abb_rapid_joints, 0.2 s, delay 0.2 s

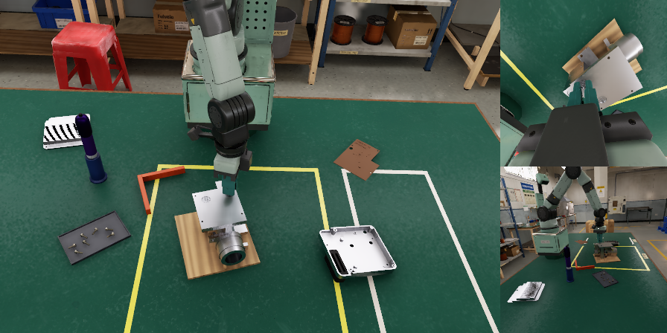R joints 13 40 23 119 -33 27 -40, 410 11 138, -1 0 -100, 97 -25 -1, 9. Camera 1090 14 869, -72 4 -70, 1 100 5
MoveAbsJ [12.7,40.2,22.6,119.4,-33.0,26.9,-40.3], vmax, fine, tool0;
g_MoveTo 9.4;

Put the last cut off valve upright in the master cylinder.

MoveAbsJ [11.0,41.0,20.5,119.4,-32.3,25.4,-36.3], vmax, fine, tool0;
g_MoveTo 6.4;
